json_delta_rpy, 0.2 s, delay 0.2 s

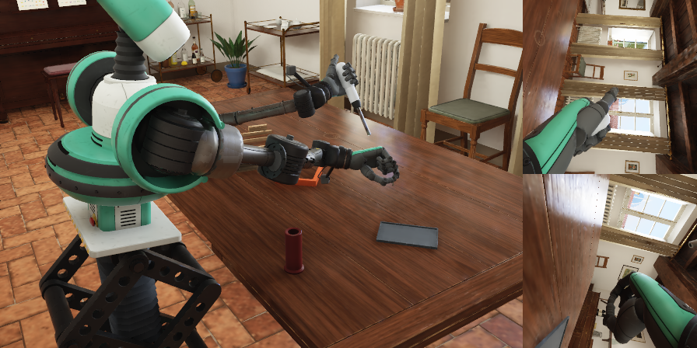R 697 -122 98, 21 -90 -38, 97 14 20, 0, tips 18 41 106, 19 53 107, 7 45 63, -10 43 56, -22 41 51. L 755 119 380, 73 -34 59, -61 -71 35, 0, tips 69 -94 79, 21 -34 76, 5 -28 65, -11 -27 61, -26 -30 66. Base. Camera -230 -1033 706, 44 79 -41, 86 -50 -4

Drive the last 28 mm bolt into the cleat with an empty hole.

{"right": {"position": {"x": 4.1, "y": 13.8, "z": 5.8}, "rotation": {"roll": -6.2, "pitch": 2.1, "yaw": 5.0}}}
